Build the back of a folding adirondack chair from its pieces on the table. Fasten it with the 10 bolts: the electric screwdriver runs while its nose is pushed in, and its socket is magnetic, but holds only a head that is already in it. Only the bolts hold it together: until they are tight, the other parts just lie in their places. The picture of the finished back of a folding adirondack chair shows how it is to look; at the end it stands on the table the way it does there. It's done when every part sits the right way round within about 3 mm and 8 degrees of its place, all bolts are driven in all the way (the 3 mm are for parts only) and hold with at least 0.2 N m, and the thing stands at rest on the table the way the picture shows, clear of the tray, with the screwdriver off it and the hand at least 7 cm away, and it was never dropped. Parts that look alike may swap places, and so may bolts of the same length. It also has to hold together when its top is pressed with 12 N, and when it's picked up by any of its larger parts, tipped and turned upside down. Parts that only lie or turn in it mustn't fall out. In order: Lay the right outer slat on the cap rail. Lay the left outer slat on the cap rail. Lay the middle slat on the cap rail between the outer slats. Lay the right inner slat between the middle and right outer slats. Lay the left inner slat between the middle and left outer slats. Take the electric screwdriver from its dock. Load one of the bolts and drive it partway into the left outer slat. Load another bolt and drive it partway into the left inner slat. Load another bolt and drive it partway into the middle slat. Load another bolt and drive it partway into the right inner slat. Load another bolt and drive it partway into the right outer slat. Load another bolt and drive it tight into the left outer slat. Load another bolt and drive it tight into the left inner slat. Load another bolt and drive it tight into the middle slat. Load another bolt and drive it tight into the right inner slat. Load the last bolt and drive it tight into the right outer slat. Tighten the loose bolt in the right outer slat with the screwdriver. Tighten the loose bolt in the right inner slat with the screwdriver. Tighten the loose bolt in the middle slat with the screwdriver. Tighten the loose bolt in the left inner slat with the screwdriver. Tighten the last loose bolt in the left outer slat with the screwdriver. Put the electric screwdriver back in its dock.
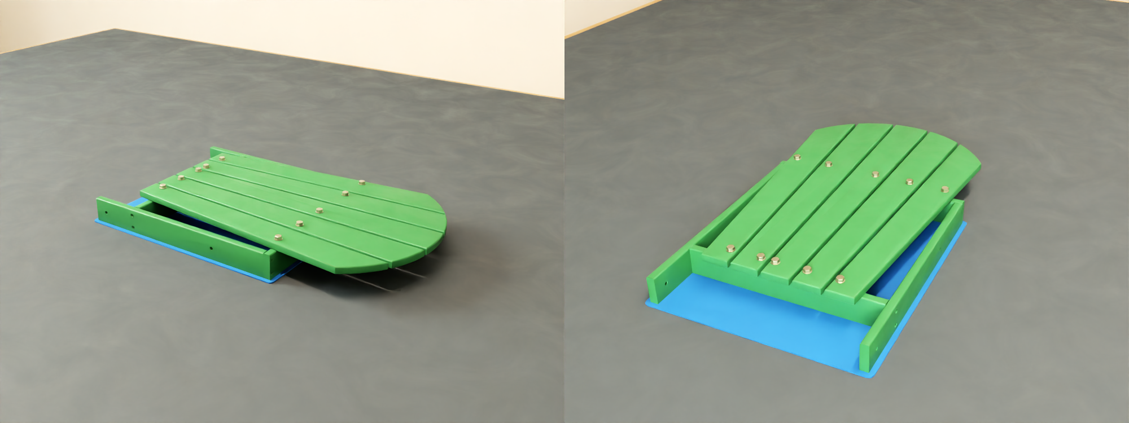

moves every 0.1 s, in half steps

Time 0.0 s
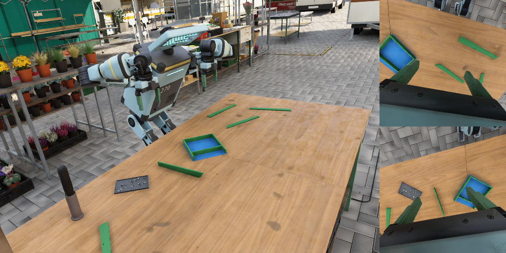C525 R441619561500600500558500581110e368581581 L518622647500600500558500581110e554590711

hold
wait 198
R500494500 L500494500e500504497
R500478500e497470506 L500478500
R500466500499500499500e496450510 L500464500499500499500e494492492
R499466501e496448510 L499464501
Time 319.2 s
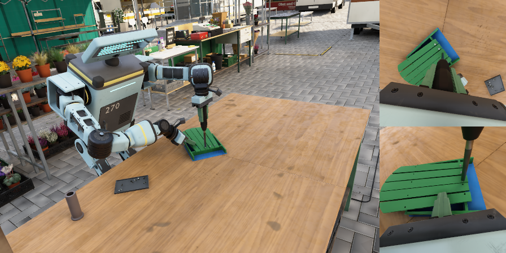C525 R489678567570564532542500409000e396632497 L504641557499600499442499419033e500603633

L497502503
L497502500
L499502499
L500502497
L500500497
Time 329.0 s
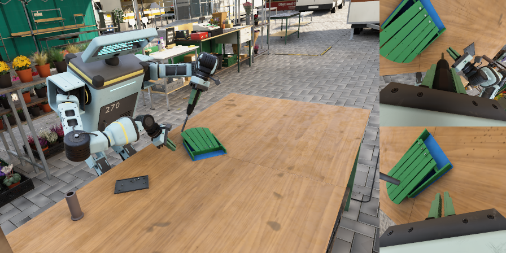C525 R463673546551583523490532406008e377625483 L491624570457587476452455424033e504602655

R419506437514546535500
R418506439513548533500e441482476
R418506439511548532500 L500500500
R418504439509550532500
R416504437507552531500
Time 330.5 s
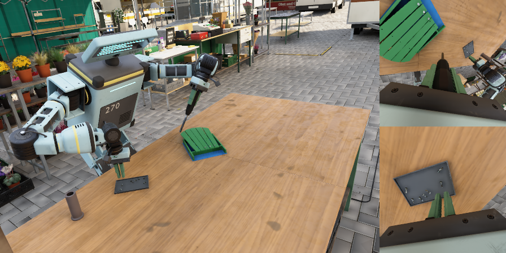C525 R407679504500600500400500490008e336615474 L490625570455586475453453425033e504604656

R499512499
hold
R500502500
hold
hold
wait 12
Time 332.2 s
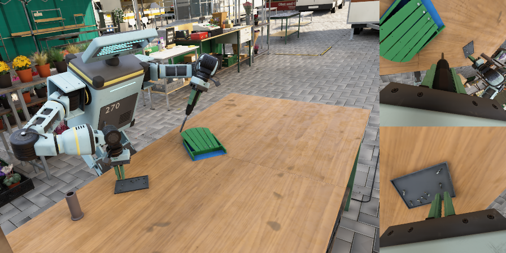C525 R406681503500600500400500491008e335615475 L490625570455586475453453425033e504604656

R500506494500502500500e503494500
R502512489500504500500
R502516486500506500500
R501520487500506500500
R501518493
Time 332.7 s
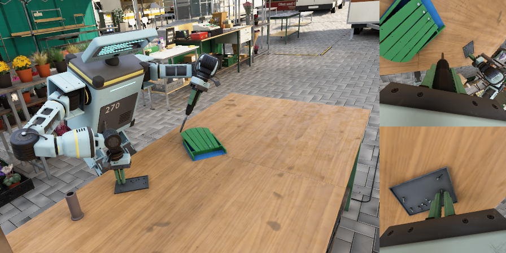C525 R407685501500600500400500495008e335615475 L490625570455586475453453425033e504604656

R501514499
R500510500
R500508500500500500492
hold
hold
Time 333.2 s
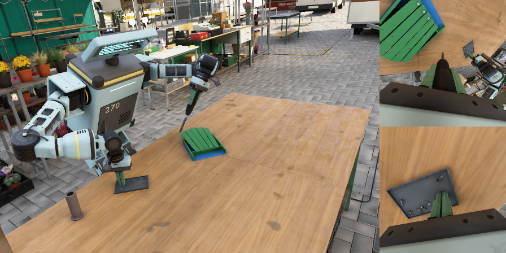C525 R407687501500600500400500495002e336616475 L490625570455586475453453425033e504604656

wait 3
R500500500
R500498500
R500492500
R500480500
R499468501
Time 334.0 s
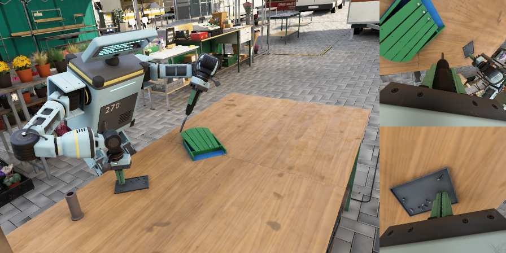C525 R407684501501600500400501495002e335616475 L490625570455586475453453425033e504604656

R499460501
R501456501500498500500
R507458507501492499500
R516464515503484494500
R528474526505472488500
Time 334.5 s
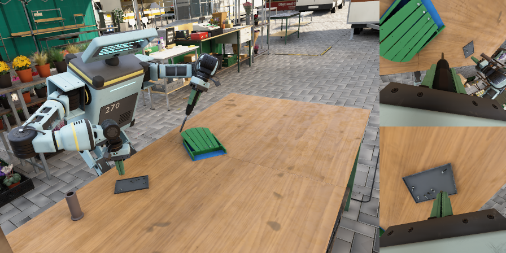C525 R409673503504600501401504486002e336612474 L490625570455586475453453425033e504604656

R537482536508464485500
R542488540506458484500
R545492543505456480500e524502497
R545492543503456479500
R545490543502456477500
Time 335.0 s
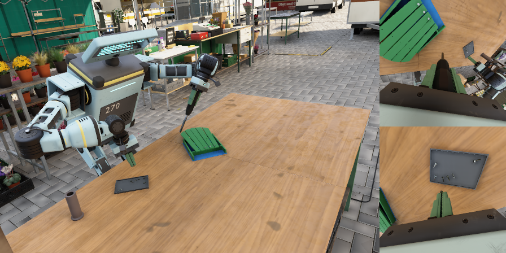C525 R421670514518598510416521449002e342613474 L490625570455586475453453425033e504604656

R545490543502456477500
R545492543499456477500
R545492543497458476500
R545490543496458475500
R545488543494458473500e527506503
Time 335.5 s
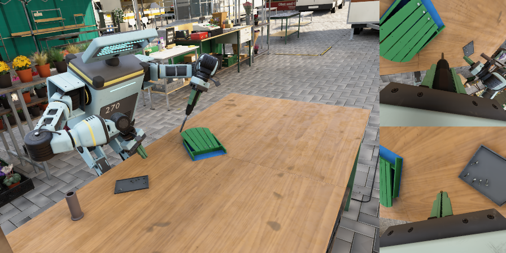C525 R433668526533592519450534420002e349617474 L490625570455586475453453425033e504604656

R545490543494458473500
R546490542493460472500
R545492543492462473500
R545490543490462472500
R545488543489462471500e531506507
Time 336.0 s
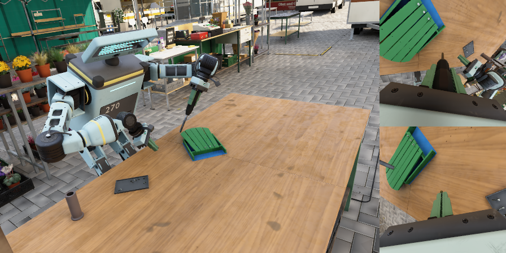C525 R446665538547584527493534406002e358620476 L490625570455586475453453425033e504604656

R543488542487462469500
R543488542486464468500
R542490543486466468500
R543490545484466470500
R545490543483468468500e537508512
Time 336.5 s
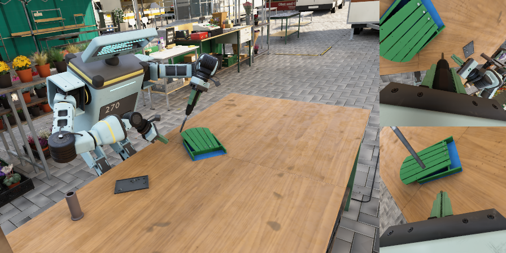C525 R458662550560573534532517407002e367623478 L490625570455586475453453425033e504603656

R543490539484472470500
R541494535486476474500
R540500531489482479500
R532504524494490489500
R525506517
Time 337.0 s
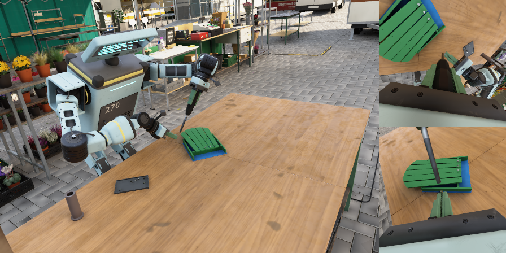C525 R468662558566565538549500413002e376625482 L490625570455586475453453425033e504603656

R516504509499500499500
R509502505
hold
hold
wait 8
L499500499
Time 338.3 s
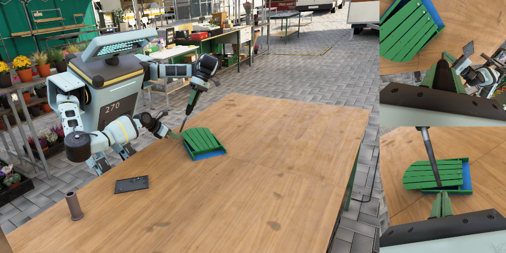C525 R470662559566565537549500413002e378627484 L490625570455586475453453425033e504603656

L494504497
L493506496
L494506497
L494506497
L494508497
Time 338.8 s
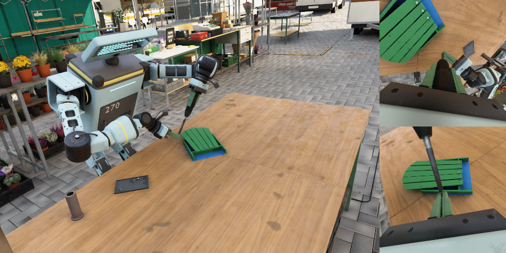C525 R470662559567565537549500413002e378626484 L488627569455586475453453425033e504604655

L494508497
L496508499
L496508499
L497508497
hold
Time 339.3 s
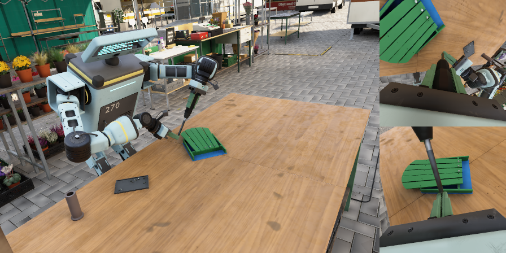C525 R469663559566566537549500413002e378627484 L488628569454585475454453425033e503605655

L497504500
L494506500
hold
L496504499
L494504497
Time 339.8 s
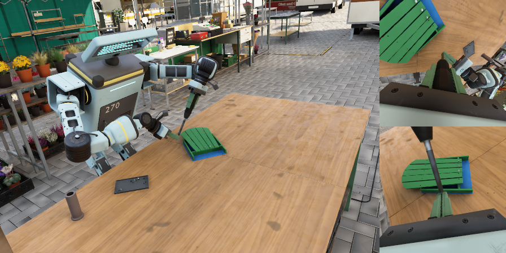C525 R469663559566566537549500413001e378627484 L487628569455586475454453425033e503605656

L494506497
L496506496
hold
L497506497
hold
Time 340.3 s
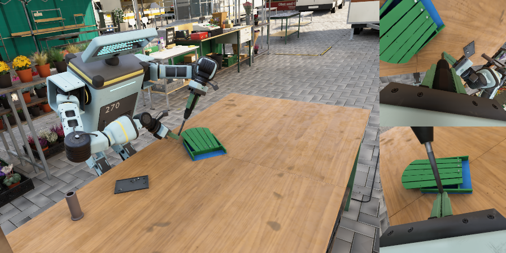C525 R469663559566566537549500413001e378627484 L487629568455585475453453425033e503606655

R503492503 L496506499
L497502500
L499498501
L500498500
hold
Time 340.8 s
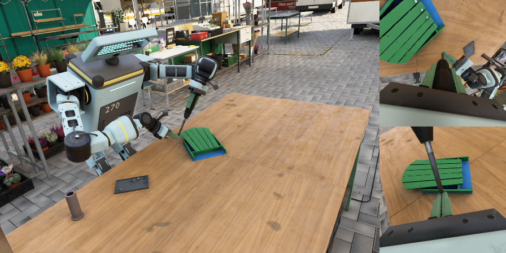C525 R469663559566565537549500413001e378626484 L487628569454585475454453425033e503605655

hold
L497502500
hold
Le497534489
Re500494497
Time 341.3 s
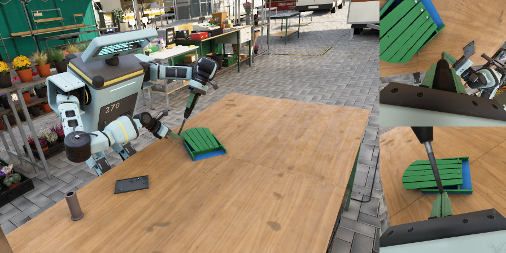C525 R470663559566565537549500413001e379627484 L487628569455586475453453425033e503608654

hold
hold
hold
hold
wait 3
R501496501501498499521
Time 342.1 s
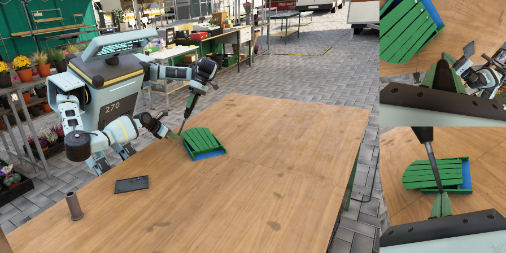C525 R469663559566565537549500413001e379626484 L487628569455585475454453425033e503609654

hold
hold
hold
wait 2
R499500499 L501496501
R494498497 L503492503
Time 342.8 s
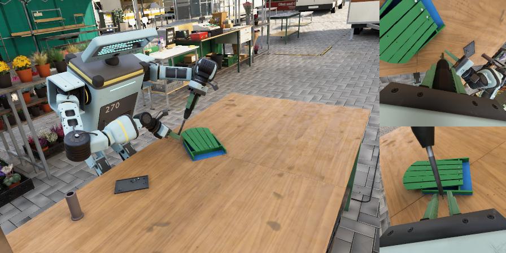C525 R470662559566565538550500413022e378625484 L487629569455586475453453425033e503609654

R490494496 L506484503
R490494496500502500500 L511474502
R500500503500504500478 L516466501503500494500
R516512515500504500500 L521464495506500487500
R538522529500506500500 L523468483512500478500
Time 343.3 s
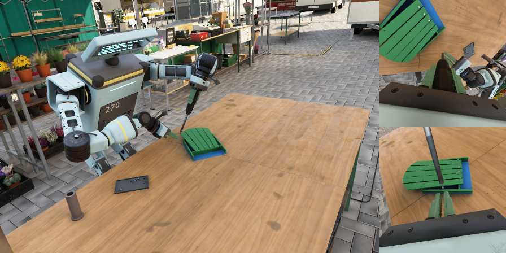C525 R470662560567565537548500412001e379627484 L491622569459588477451457424033e503604651

R560530544500508500500e563532547 L524480473516500471500e498446452
R568536551500508500500 L524498468518500468500e493442451
R560538547500506500500 L525520466518500465500
R547536537499506499500 L524538468518500465500e489464455
R528536523 L520552472516500471500
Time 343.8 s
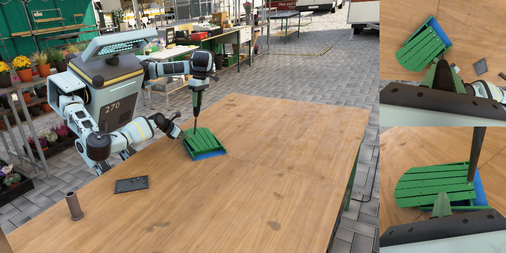C525 R485672571569565532542500409000e394636498 L497625560487599493442487419033e501592638

R515528511e508514518 L516552479513500477500
R507516504 L509542487508500485500
R501512501 L504532493504500493500
R499510501 L501518499
R500506500 L499506499
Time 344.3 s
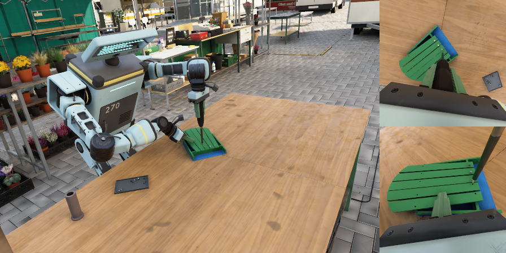C525 R487677573569565532542500409000e395638501 L500635557500600500442500419033e500593633

R500506500
R500508500
R499508499
hold
R499506499
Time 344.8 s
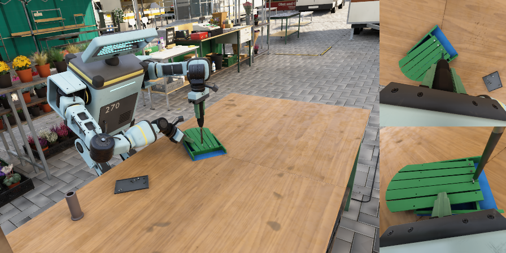C525 R487678573570564532542499409000e394639501 L500636557499600500442500419033e500593633

hold
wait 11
L504500498
L508504497
L513508495
L513508495
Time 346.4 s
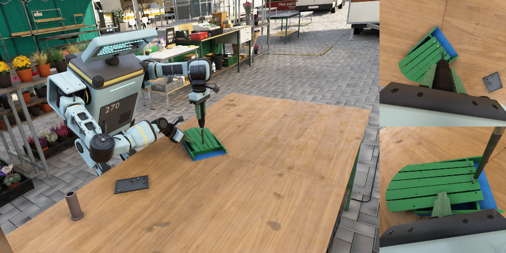C525 R487678573570564532542499409000e394639501 L501637556499600500442500419033e500594633

L508506497
hold
L500500500
L500502500
hold
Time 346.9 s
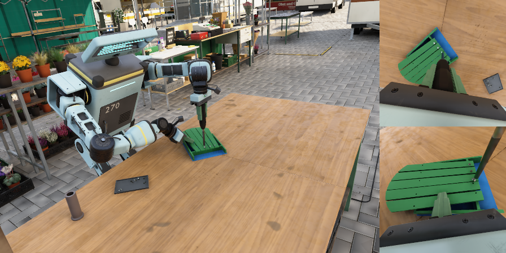C525 R487678573570564532542499409000e394639501 L502638556500600500442500419033e500594632

L500502500
L500502500
L500502500
L500502500
L500502500
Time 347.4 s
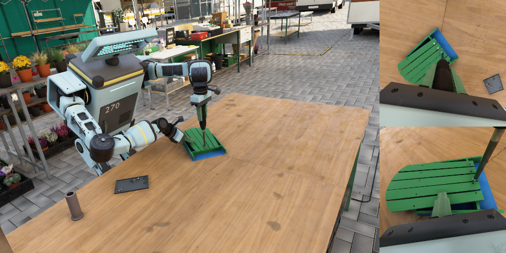C525 R487678573570564532542499409000e394639501 L502639556500600500442500419033e500595632

hold
hold
hold
hold
L500500500
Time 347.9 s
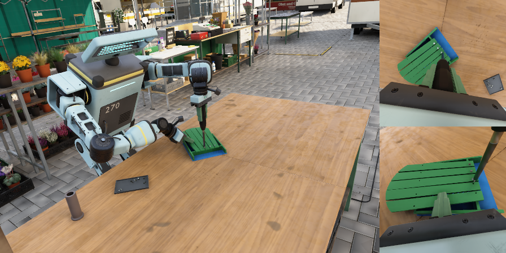C525 R487678573570564532542499409000e394639501 L502640556499600500442500419033e500595632

hold
L500502500
hold
L500502500
L501502499
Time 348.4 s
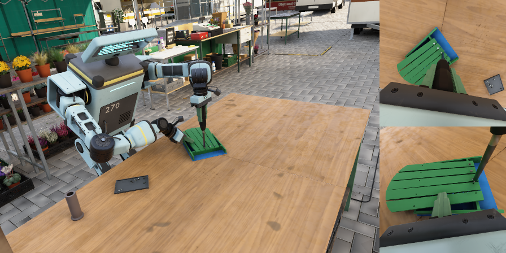C525 R487678573570564532542499409000e394639501 L502640556499600500442500419033e500595632

L500502500
L500502500
hold
hold
hold
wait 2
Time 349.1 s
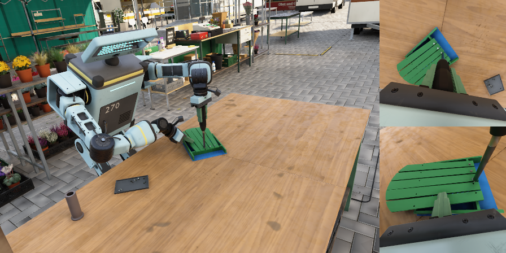C525 R487678573570564532542499409000e394639501 L502641556499600500442500419033e500596632

hold
hold
Le498532496
hold
hold
L499502499
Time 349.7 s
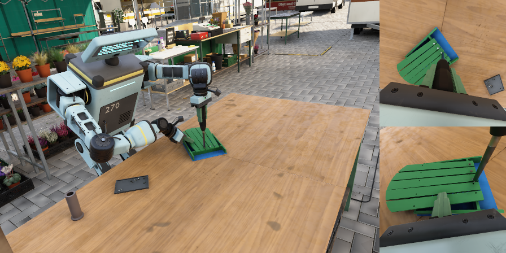C525 R487678573570564532542499409000e394639501 L502641556499600500442500419033e500600632

L497502497
L497500497
L497500497500500500500
L498500496
L501500496
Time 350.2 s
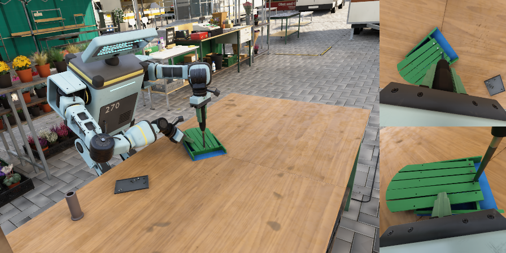C525 R487678573570564532542499409000e394639501 L502641555500600501442501419033e499599631

L504500496
hold
L503500500
L503500503
L502500504
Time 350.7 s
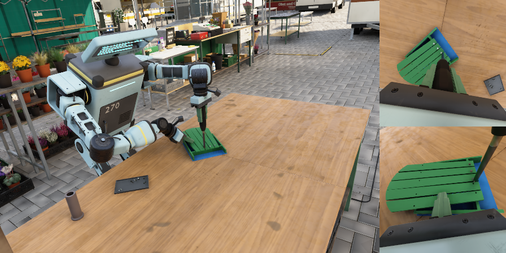C525 R487678573570564532542499409000e394639501 L502641555500600500442500419033e499599631

L500500503
L497500500
L496500499
L497500497
L498500496
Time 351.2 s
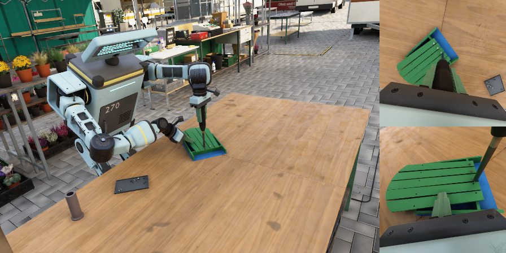C525 R487678573570564532542499409000e394639501 L502641555501600501442501419033e499599631

hold
hold
hold
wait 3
Le500516500
hold
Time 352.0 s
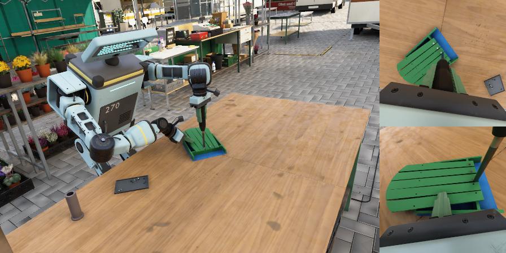C525 R487678573570564532542499409000e394639501 L502641555500600500442500419033e499601631

L500500500
hold
hold
L503504503
L506508505
